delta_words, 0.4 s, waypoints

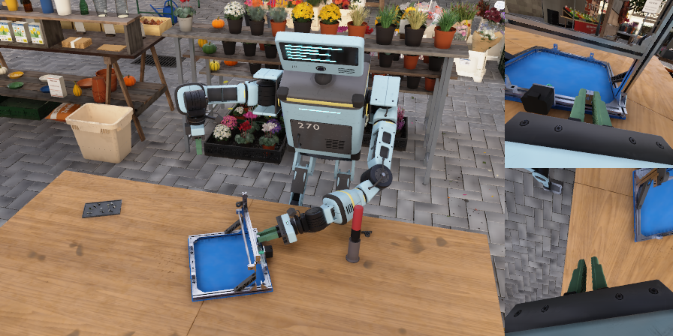R -217 928 1629, 0 100 2, 16 2 -99, 11. L 11 1150 1379, -95 26 -15, -15 1 99, 13. Base. Camera 1190, -1 53 85, 100 2 0

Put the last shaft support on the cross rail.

R right 0 L right 1 down 3 away 1 tipaway 0 close 13
